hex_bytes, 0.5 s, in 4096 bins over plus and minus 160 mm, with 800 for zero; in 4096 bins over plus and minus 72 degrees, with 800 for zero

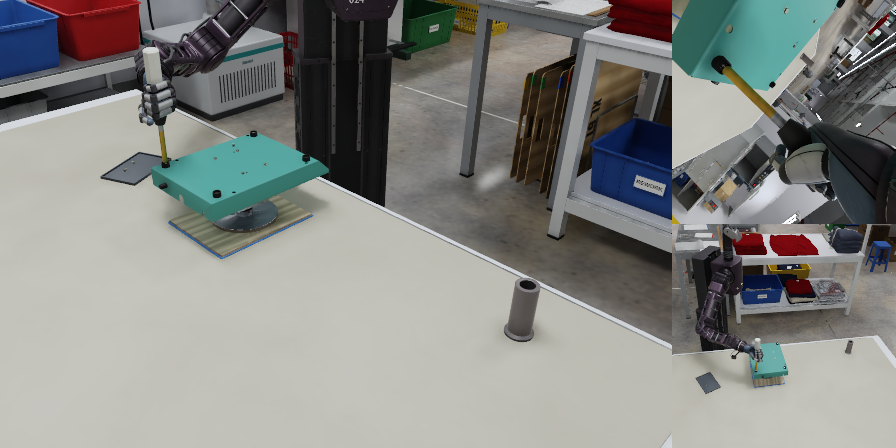R -354 447 1127, -42 8 -90, 90 14 -41, 0, tips 29 53 86, 17 31 58, 4 30 58, -7 26 54, -19 25 52. Base. Camera 705, 0 51 86, 100 -1 0

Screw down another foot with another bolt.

82E80C810800800800FFF8008008007ED80A7FD8008008008027F47F5800800800800800800
